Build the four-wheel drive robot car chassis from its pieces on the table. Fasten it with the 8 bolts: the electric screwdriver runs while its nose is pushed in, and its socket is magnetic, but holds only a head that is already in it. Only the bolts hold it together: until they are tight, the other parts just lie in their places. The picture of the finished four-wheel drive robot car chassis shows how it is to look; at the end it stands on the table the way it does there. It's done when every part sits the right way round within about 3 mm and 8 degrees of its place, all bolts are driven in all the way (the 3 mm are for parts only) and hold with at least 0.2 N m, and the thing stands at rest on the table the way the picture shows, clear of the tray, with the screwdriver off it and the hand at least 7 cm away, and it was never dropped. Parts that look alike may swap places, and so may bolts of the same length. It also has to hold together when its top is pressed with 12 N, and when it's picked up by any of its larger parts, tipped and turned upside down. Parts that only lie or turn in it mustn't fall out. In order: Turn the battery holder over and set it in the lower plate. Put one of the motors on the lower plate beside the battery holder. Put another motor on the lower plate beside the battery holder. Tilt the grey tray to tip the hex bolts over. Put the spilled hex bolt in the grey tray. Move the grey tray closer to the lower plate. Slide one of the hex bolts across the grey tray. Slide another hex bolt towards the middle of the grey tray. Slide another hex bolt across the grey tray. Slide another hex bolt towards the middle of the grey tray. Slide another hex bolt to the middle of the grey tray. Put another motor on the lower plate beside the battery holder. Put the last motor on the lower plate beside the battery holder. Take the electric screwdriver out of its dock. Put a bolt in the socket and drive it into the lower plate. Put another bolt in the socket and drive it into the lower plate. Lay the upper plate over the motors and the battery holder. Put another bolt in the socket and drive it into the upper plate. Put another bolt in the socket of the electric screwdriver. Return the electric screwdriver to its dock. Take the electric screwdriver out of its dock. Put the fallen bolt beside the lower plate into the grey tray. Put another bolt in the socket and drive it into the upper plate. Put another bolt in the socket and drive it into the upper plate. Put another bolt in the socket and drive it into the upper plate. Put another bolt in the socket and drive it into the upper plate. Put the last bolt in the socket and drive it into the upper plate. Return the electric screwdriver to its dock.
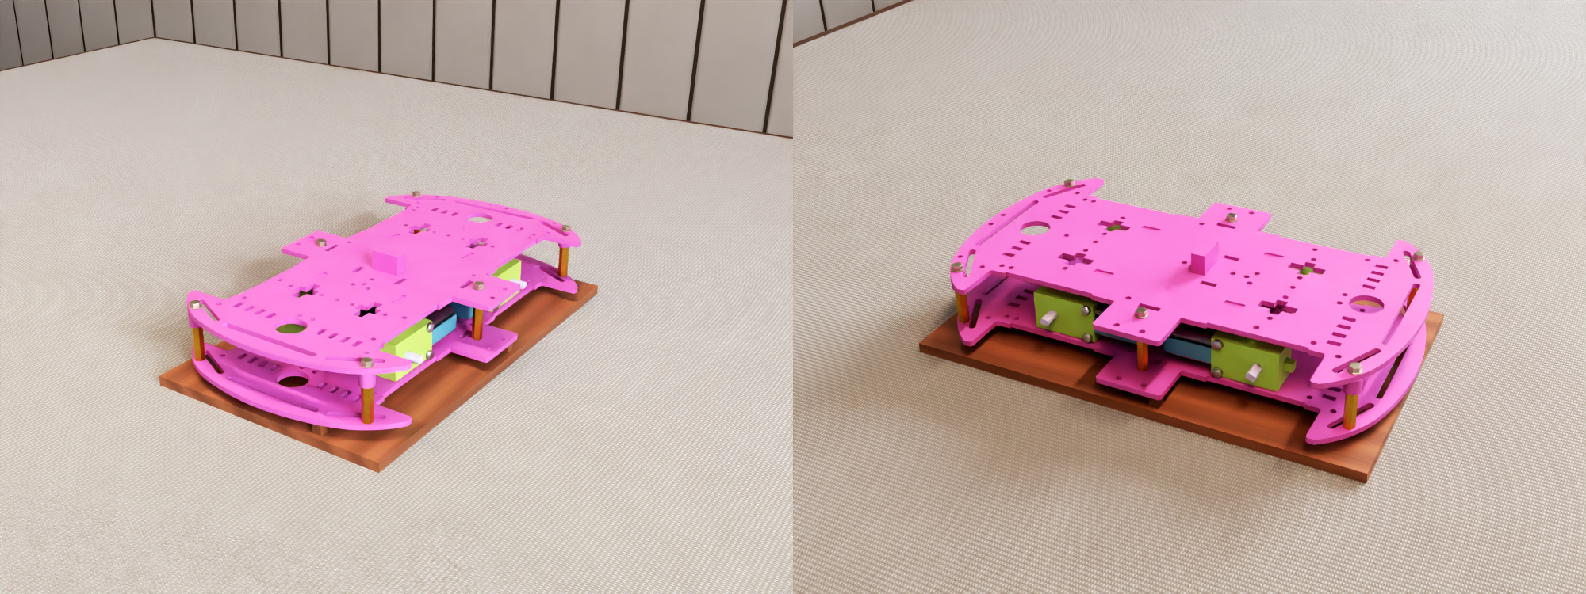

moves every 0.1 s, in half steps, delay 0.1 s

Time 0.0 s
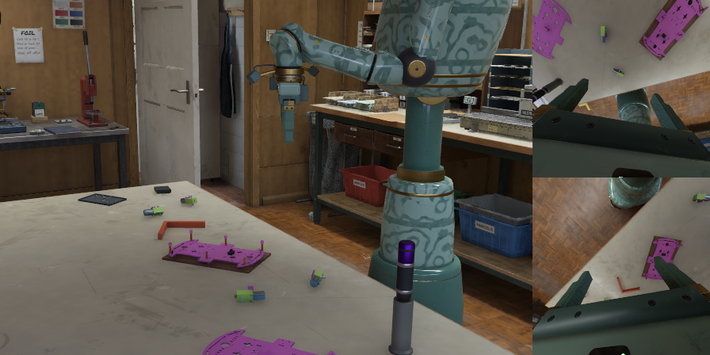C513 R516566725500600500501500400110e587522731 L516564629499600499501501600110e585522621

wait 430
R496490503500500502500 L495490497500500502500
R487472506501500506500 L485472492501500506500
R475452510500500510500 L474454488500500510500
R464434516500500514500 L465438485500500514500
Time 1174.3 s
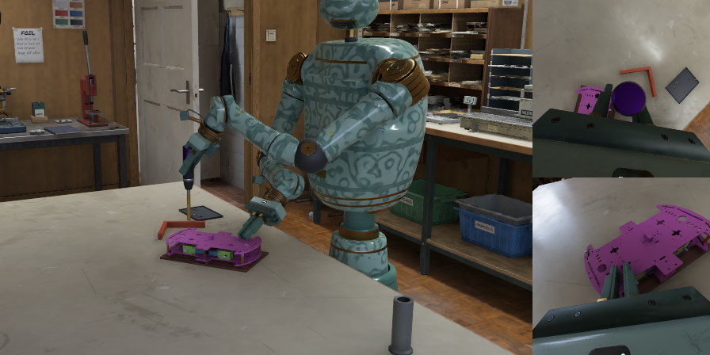C513 R486641679440556443430499572010e506609781 L446602702448583519536501593032e531581657

R493468517503504493500 L526480460502498500500
R481484547506512485500 L539476448504490499500
R471504573507518479500 L547478452508478497500
R463512589509522476500 L550488470515464494500
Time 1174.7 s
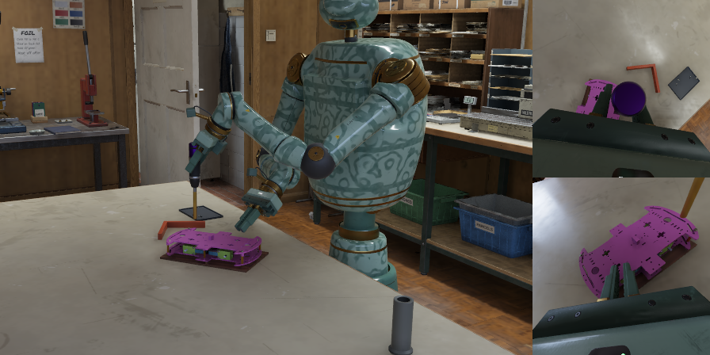C513 R481639690443566451438504578010e506608788 L455597692447583517524496597032e536584648

R462512593510522474500 L549498490521452493500
R464512593510522474500 L547502503521446493500
R465514590510524474500 L544506509521446493500
R465514590510524472500 L541508514523446492500
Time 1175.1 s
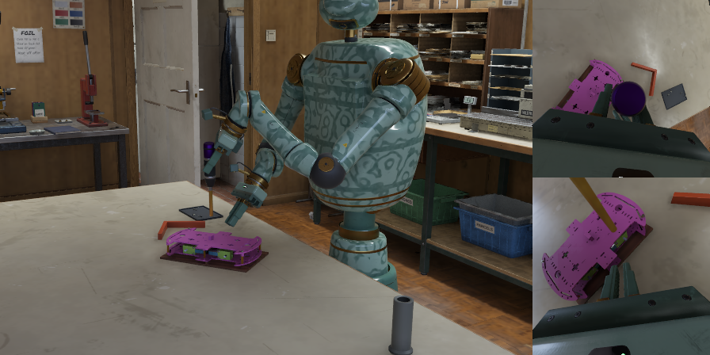C513 R474641708449578464451508587010e506605801 L464598693446583510489481597032e542590650

R467512588510522474500 L541510516523446492500
R467512590510522474500 L541508516521444493500
R466510592510524472500 L539508514521448493500
R466510592510524472500 L532506513517458493500
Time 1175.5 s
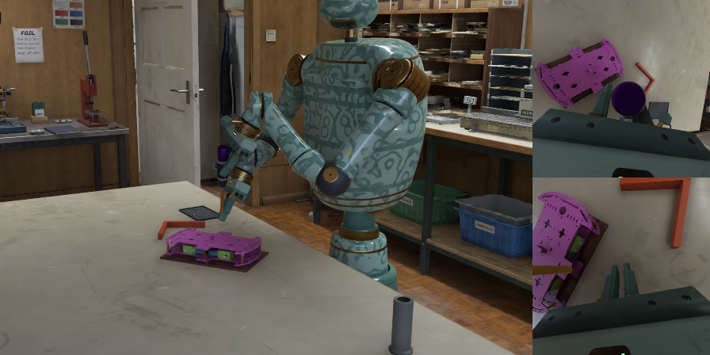C513 R465644731464591479471511595010e503600812 L473600697449586502447466578032e546597659

R465510590510522474500 L524504509512470496500
R465510590510522474500 L513502504506484499500
R469510588510522474500e483468535
R469510590510522472500
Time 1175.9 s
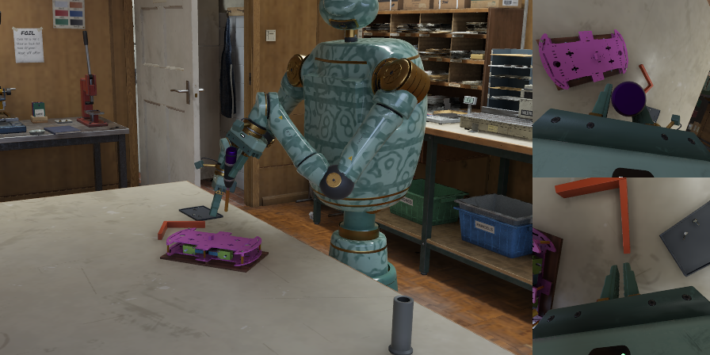C513 R458646748478597489487508599010e499592821 L476601698449586500439464570032e548600663

R470510592510522472500
R469506586510522474500
R473504575509518478500e486476516
R482504555506514485500
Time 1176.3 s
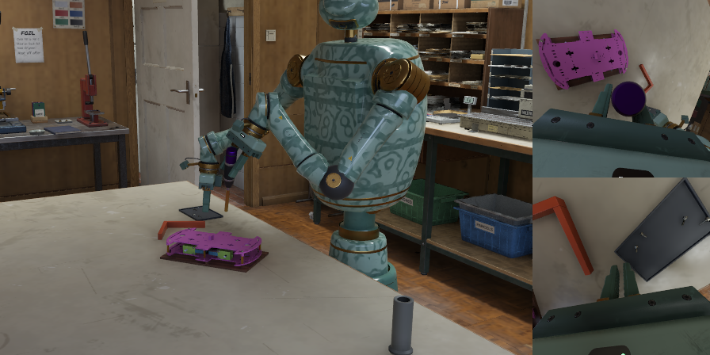C513 R451648768497600498506502600010e495585827 L476601698449586500439464570032e548600664

R489504534504508489500
R494502515503504495500
hold
hold
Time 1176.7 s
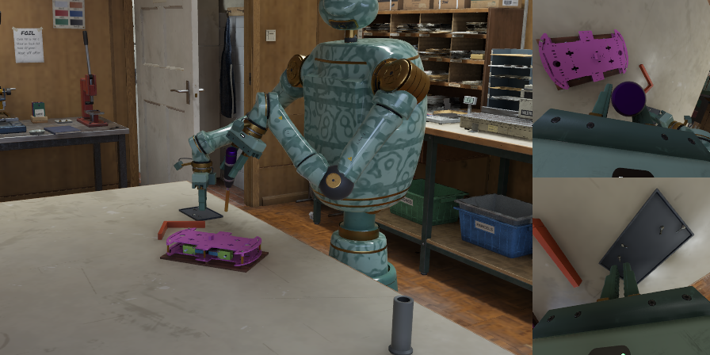C513 R450649771501600500509500600010e495584828 L476601698449586500439464570032e548600664

hold
hold
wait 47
R502508500
R502522500500498500500
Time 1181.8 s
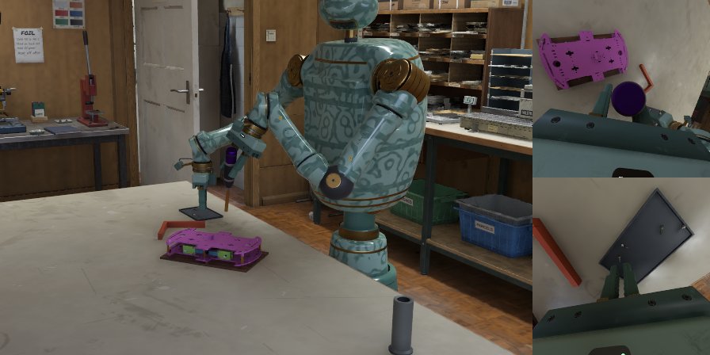C513 R450649771501600500509500600010e495584828 L476601698449586500439464570032e548600664

R502524500
R500518500
R500514500
R502512500
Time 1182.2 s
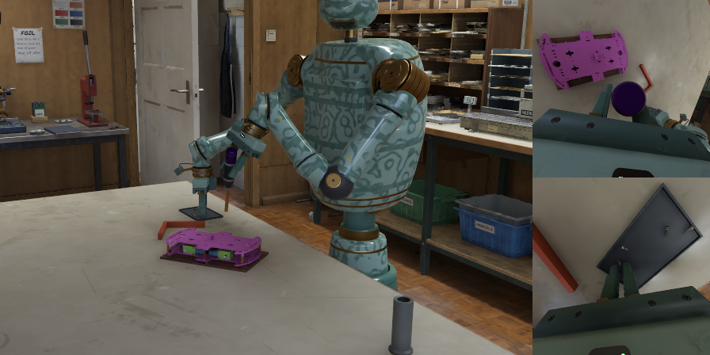C513 R450654771501600500508500600010e496586826 L476601698449586500439464570032e548600664

R502508500
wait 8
R500502500
hold
hold
